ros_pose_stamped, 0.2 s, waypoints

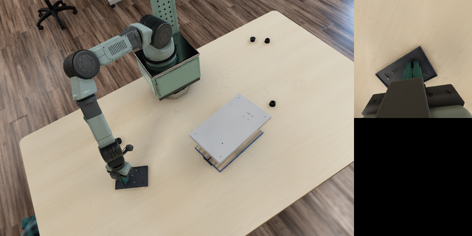R 356 -450 17, 10 -12 -99, -74 -67 0, 6. Camera 894 -322 1084, -53 18 -83, 49 86 -13
pose: {position: {x: 0.3556, y: -0.4499, z: 0.0170}, orientation: {x: 0.910, y: -0.406, z: 0.071, w: 0.032}}
gripper: {position: 0.0061}

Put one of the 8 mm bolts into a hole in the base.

pose: {position: {x: 0.3548, y: -0.4493, z: 0.0270}, orientation: {x: 0.910, y: -0.406, z: 0.072, w: 0.032}}
gripper: {position: 0.0004}
